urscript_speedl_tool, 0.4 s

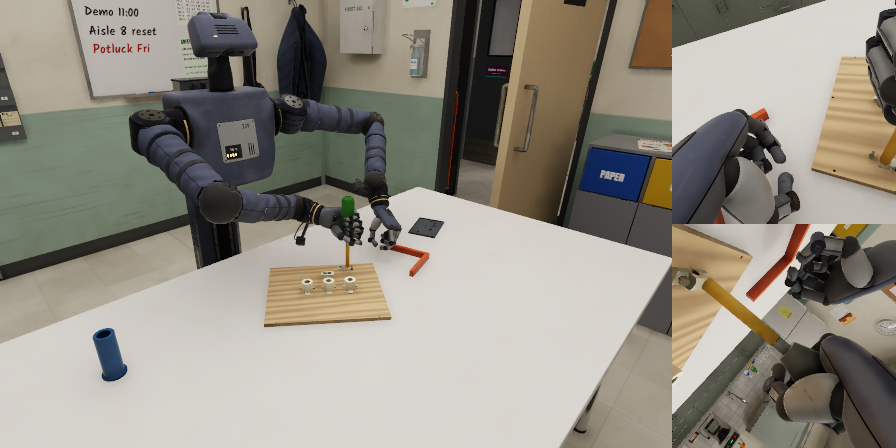R 61 488 997, 49 8 -87, 85 15 50, 0, tips 36 62 103, 20 34 72, 5 33 72, -9 28 68, -21 27 68. L 127 582 1114, -30 91 -29, -69 0 72, 3, tips 18 -34 106, 18 -60 108, 6 -43 74, -10 -40 66, -22 -39 60. Camera 624, 0 41 91, 100 0 0

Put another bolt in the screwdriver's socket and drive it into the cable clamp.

speedl(in_tool([0.004, 0.001, 0.001, 0.00, 0.00, 0.00]), a=5) # right
rq_move(255) # right
set_thumb([0.000, 0.000, 0.000]) # right
set_index([0.000, 0.000, 0.000]) # right
set_middle([0.001, 0.000, 0.002]) # right
set_ring([0.000, 0.000, 0.000]) # right
set_little([0.000, 0.000, 0.000]) # right
speedl(in_tool([0.000, 0.000, 0.000, 0.00, 0.00, 0.00]), a=5) # left
rq_move(247) # left
set_thumb([0.000, 0.000, 0.000]) # left
set_index([0.000, 0.000, 0.000]) # left
set_middle([0.000, 0.000, 0.000]) # left
set_ring([0.000, 0.000, 0.000]) # left
set_little([0.000, 0.000, 0.000]) # left
